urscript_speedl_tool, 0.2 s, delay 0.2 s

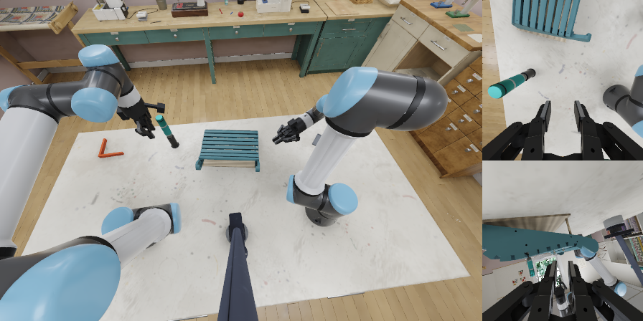R 193 716 538, -83 37 -43, 35 -26 -90, 17. L -359 518 436, 0 100 0, 21 0 -98, 36. Camera 847, 0 87 50, 100 0 0

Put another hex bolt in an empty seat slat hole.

speedl(in_tool([0.155, 0.000, -0.150, 0.37, 0.57, 0.98]), a=5) # right
rq_move(203) # right
speedl(in_tool([0.000, 0.000, 0.000, 0.00, 0.00, 0.00]), a=5) # left
rq_move(146) # left
